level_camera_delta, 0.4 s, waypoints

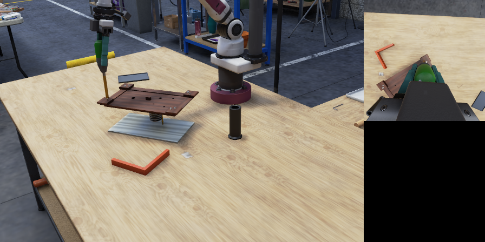R -292 398 1270, -17 98 -12, -50 2 87, 37. Camera 667, -3 45 89, 100 6 0

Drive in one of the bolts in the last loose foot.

R500504500501500500490
